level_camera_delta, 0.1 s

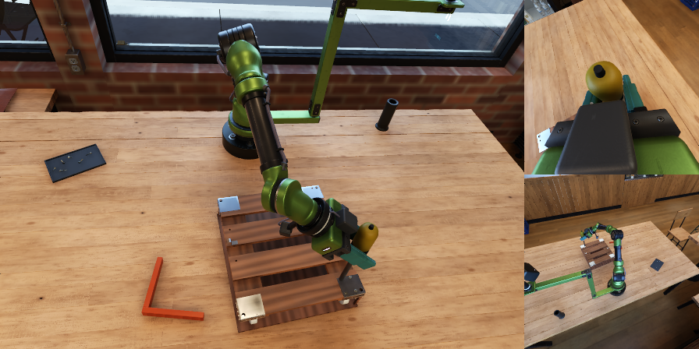R 247 570 330, 81 58 -11, -14 0 -99, 40. Camera 778, 6 74 67, 100 -8 0

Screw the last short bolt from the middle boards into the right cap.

R499504500500500500484
